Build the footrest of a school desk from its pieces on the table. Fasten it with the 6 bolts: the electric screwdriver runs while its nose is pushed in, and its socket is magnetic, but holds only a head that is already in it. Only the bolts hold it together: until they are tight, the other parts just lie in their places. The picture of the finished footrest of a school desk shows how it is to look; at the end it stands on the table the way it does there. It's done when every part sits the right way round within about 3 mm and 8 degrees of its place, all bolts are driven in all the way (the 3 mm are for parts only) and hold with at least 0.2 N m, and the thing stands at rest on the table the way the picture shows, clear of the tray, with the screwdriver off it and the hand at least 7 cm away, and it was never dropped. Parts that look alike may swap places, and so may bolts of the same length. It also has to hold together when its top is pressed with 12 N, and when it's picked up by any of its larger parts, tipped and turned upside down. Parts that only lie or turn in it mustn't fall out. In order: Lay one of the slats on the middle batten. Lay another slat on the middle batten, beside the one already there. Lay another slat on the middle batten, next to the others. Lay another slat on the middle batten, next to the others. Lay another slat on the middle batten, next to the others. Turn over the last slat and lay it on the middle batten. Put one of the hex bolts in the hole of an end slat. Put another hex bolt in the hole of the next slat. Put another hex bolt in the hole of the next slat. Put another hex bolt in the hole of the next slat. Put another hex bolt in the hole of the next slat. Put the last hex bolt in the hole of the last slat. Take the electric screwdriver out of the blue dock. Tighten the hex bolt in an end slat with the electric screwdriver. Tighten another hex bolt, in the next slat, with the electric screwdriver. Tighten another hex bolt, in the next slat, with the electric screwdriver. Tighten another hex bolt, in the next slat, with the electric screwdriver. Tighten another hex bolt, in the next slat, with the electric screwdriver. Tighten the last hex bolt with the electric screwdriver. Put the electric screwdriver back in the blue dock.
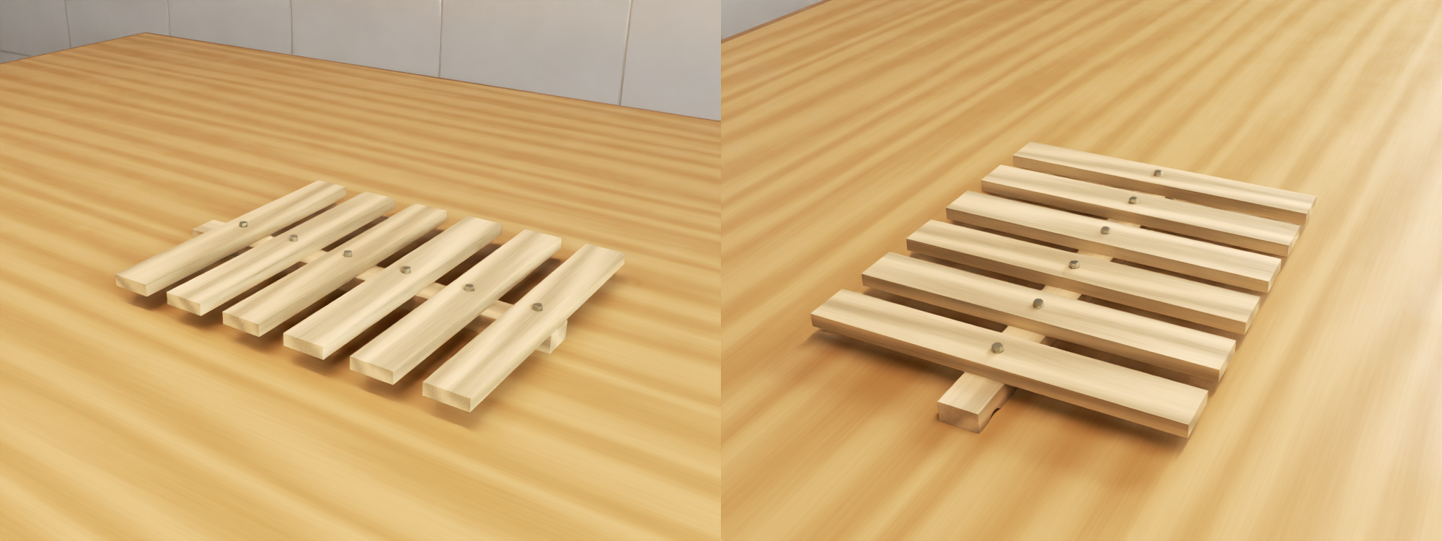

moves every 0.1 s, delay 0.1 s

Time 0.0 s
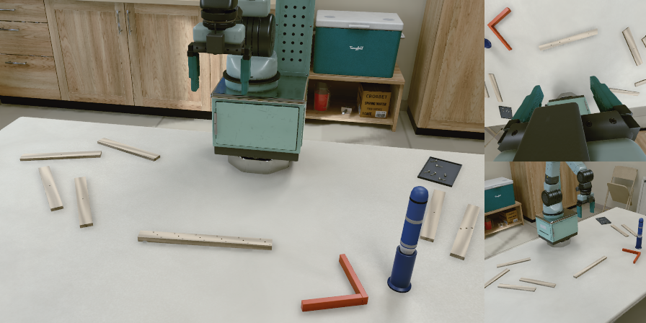C528 R487582483500600500401500516094e502485553

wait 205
R497502499
R492505498500499500492
R481510497500497500500
R470516496500495500484
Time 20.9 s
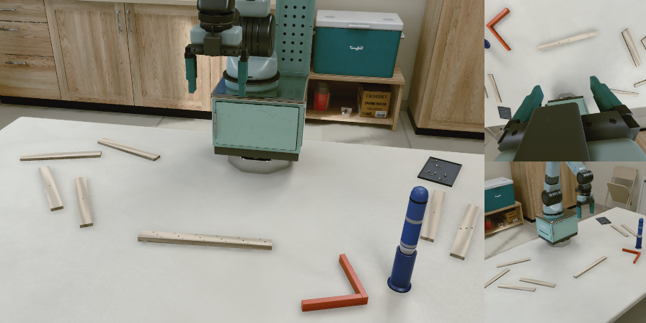C528 R484584482500600500401500514086e501485551

R461522496500494500500
R456528496500494500493
R455530497500494500500
R454532499500493500492
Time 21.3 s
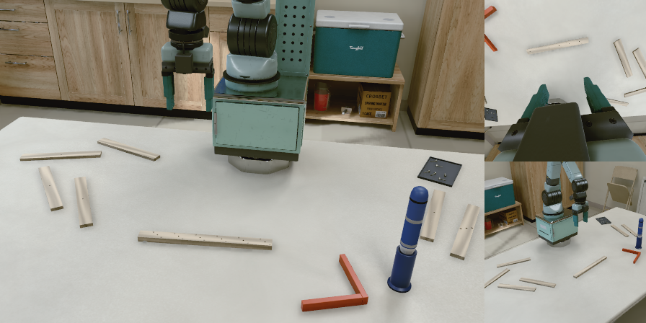C528 R470593481500600500400500507071e496488544

R456532501500493501500
R458533503500493501493
R458533505499493500500
R457534507499494500493
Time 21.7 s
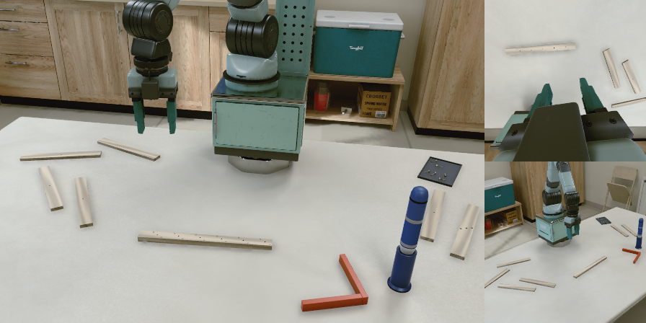C528 R451607481500600500400500497056e486494534

R457535510500494501500
R459534511500493501496
R459535513500493500500
R460536514500494500500
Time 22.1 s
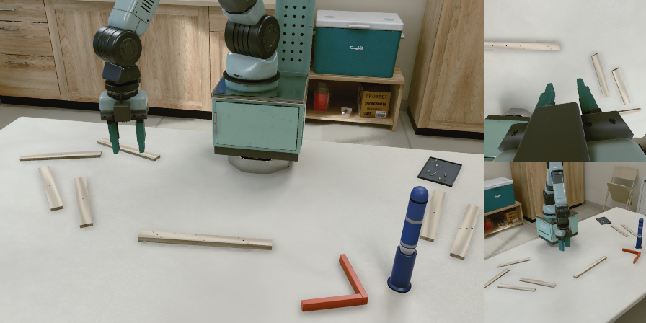C528 R434621486500600500401500488045e473501528

R461536516500494500500
R463534518500493501500
R463535520500494501500
R465535520499494500503
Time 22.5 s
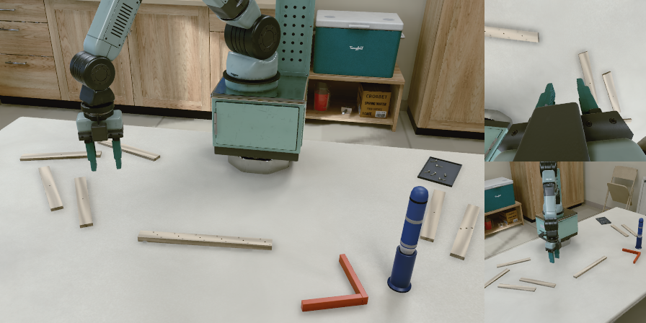C528 R417637493500600500403500478045e455514526

R465536521499494500500
R465537523500494501500
R469536522500494501496
R472534522500495500500
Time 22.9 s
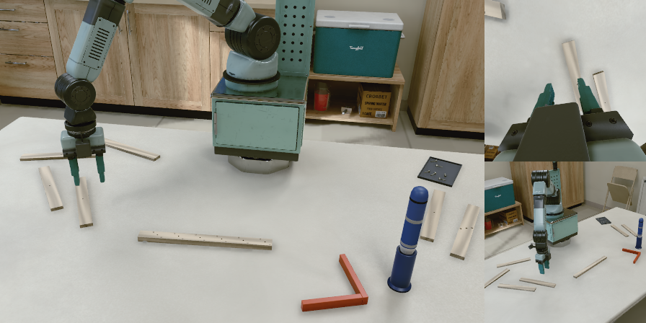C528 R403652502500600500405500469048e441526529

R478530519500496500500
R484526514500497501500
R491519508
R496512504
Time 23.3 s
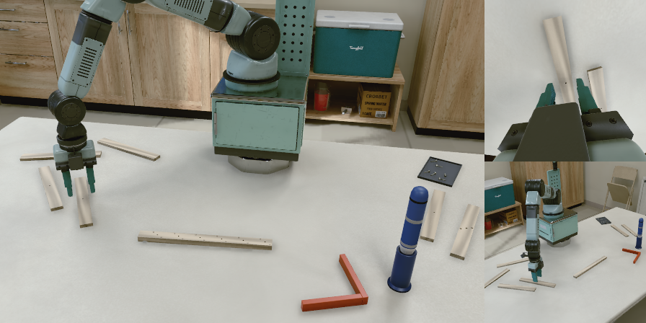C528 R396662508500600500406500465044e434534532

R499506501500500500500
hold
hold
hold
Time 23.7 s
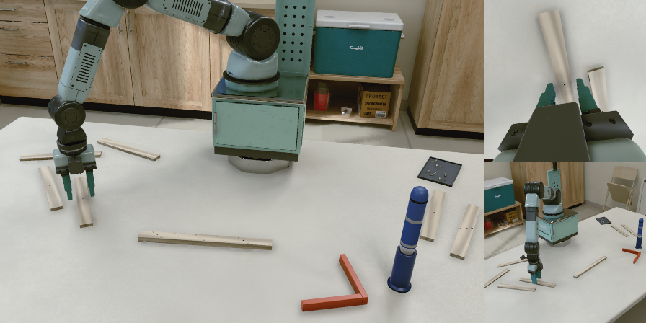C528 R395665509500600500406500465044e432537532

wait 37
R500502500
R501506501
R501509501
R501510501
R500507500
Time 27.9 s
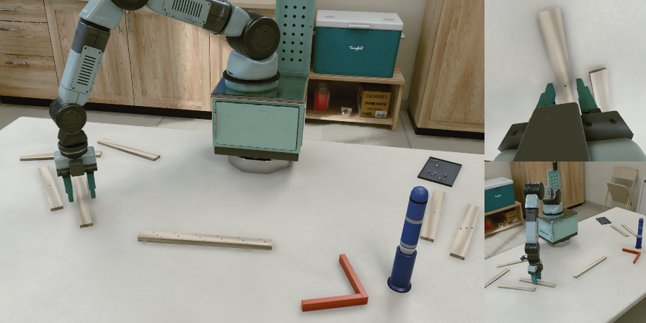C528 R396667509500600500406500465044e432538532

R500504500
hold
hold
R500500500500500500460
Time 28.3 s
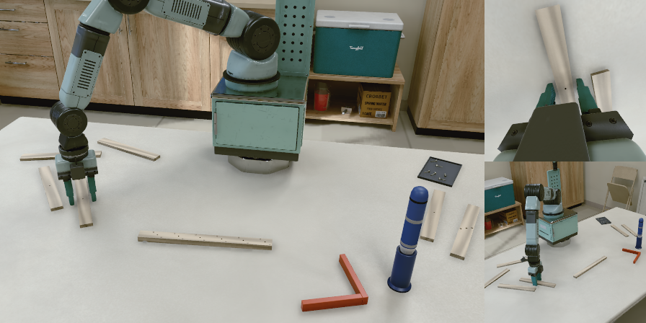C528 R396669509500600500406500465044e431540532

R500500500500500500460
R500500500500500500460
R500500500500500500462
hold
hold
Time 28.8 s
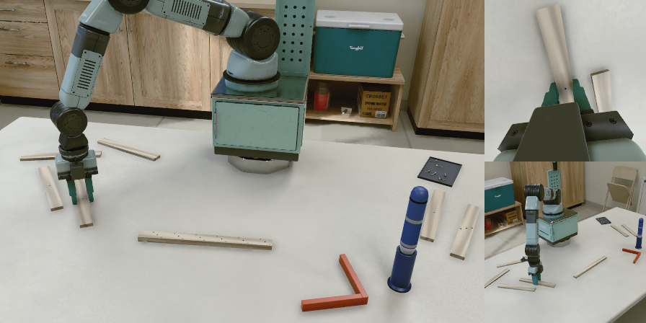C528 R396669509500600500406500465030e431540532

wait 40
R500497500
R500493500
R502485499
R504477498
R510474492500502500500
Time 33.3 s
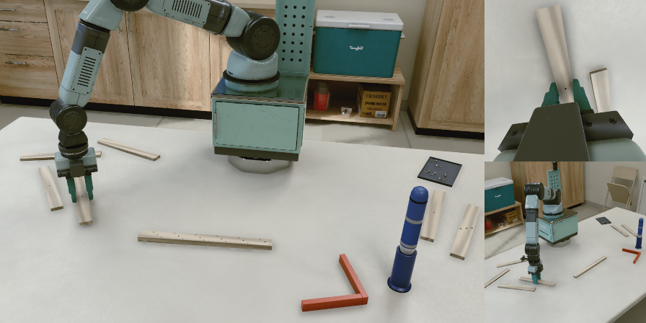C528 R396665509500600500406500465030e433535532

R519476486500505500500
R531483478500507500500
R541488471500509500500
R545494469500510500500
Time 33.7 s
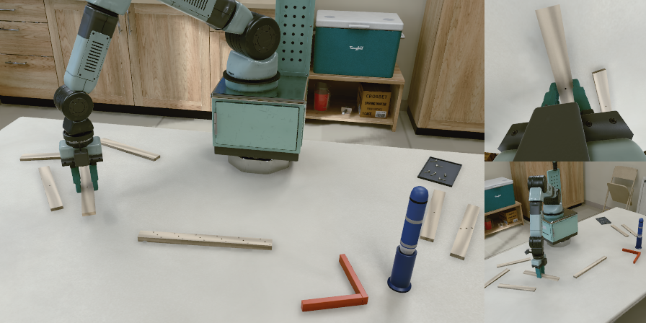C528 R403656504499600500404499471030e439529529

R546496468500511500500
R546499468500511499500
R546501468500511499500
R547504467500511500500
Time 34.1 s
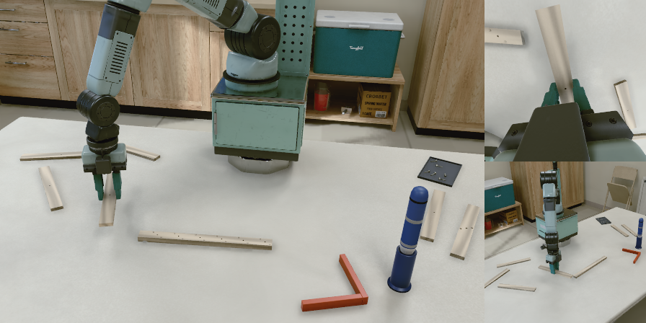C528 R422655491500600500401500485030e451525518

R547506467500510500500
R545509468500510500500
R541511471500509500500
R532513478500507500500
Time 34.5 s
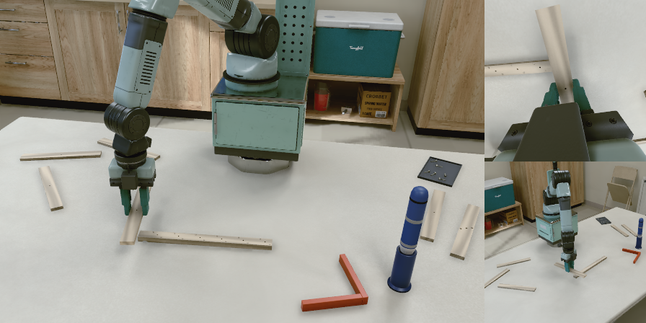C528 R441657477500600500400500500030e465526506

R524515485500505499500
R512513492
R505510497500501500500
R501505499
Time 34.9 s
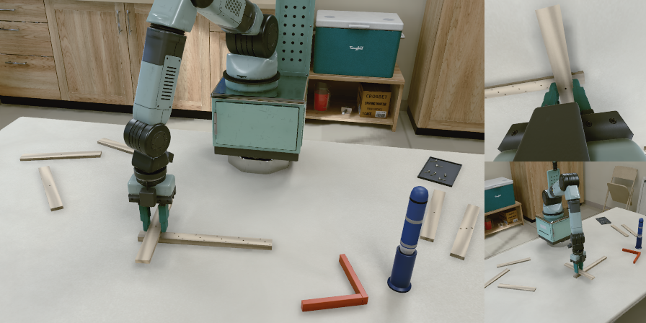C528 R451663471500600500400500508030e471531500

hold
hold
R500500500
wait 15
R500501500
hold
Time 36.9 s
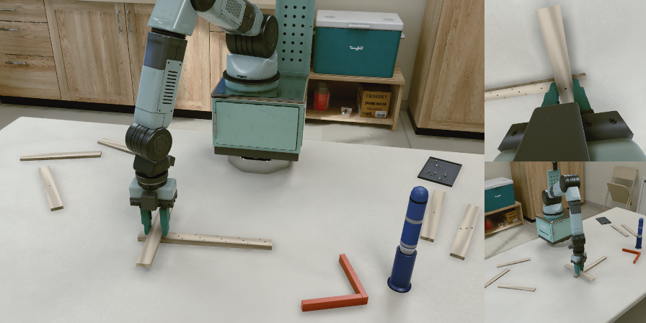C528 R451664470500600500400500508030e472532499

R500502499
R499502499
R500503500
R500503500
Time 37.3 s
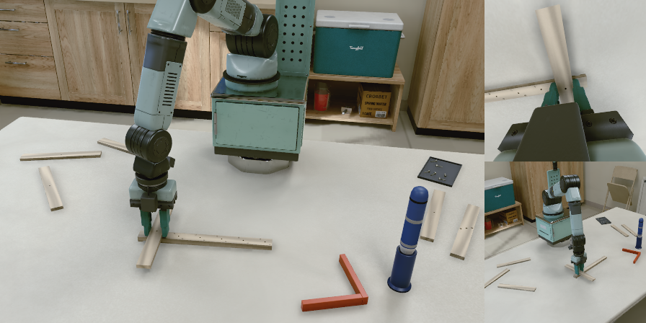C528 R451665470500600500400500508030e471533499

hold
R500501500
hold
R501501500
R502500500
hold
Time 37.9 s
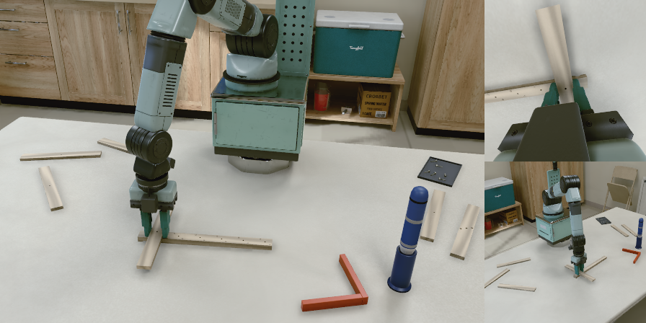C528 R451665470500600500400500508030e471533498

R502500499
hold
hold
hold
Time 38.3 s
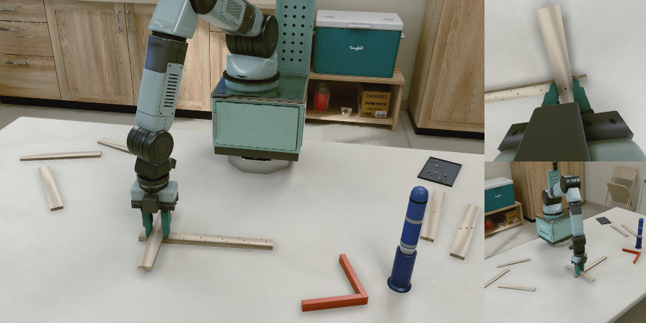C528 R452665470500600500400500508030e472533498

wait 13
R500500500500500500515
R500500501500501500507
hold
hold
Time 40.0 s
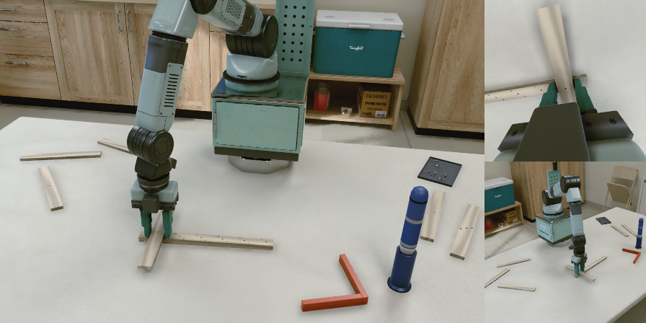C528 R452665470500600500400500509037e472533498

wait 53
R500499500
R500496500
R499492500500499500500
R493487504500498500500
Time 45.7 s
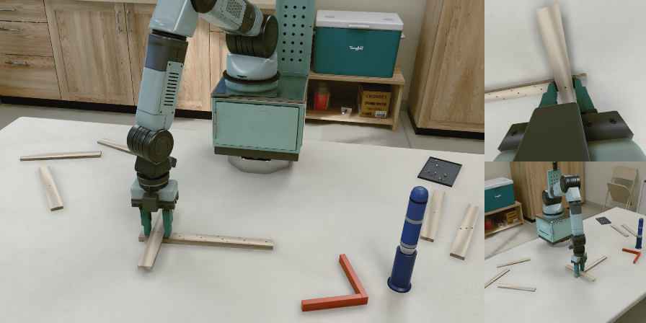C528 R452664470500600500400500509037e472532499

R485483510500497500505
R473483518500495500500
R464487523500493500500e477489520
R457491528500492500500
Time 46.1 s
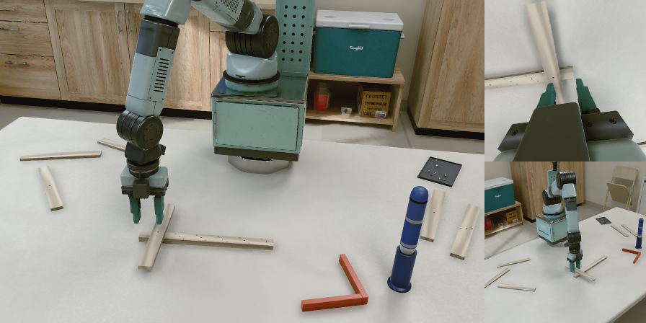C528 R442658477500600500400500502042e466526506

R454494530500491500500
R452496532500491500500
R453498531500491500500
R452498532500490500500
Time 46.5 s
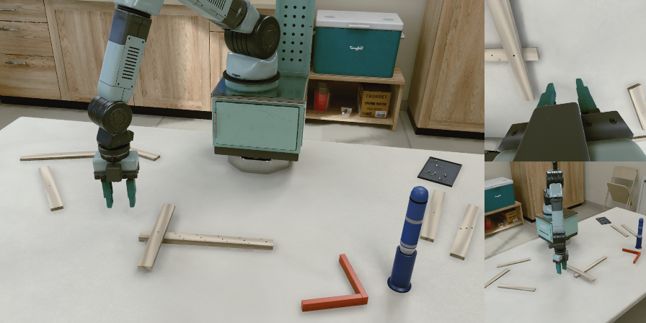C528 R425656488500600500400500491042e456525513

R453498531500490500505
R452499531500491500500
R453501530500491500500
R452503531500491500497
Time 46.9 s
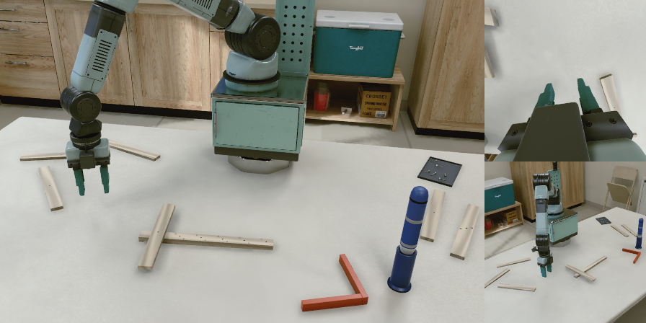C528 R406655501500600500403500477047e443527525

R452505531500491500500
R452506531500491500500
R452507530500491501500
R454508530500491501500e479523522
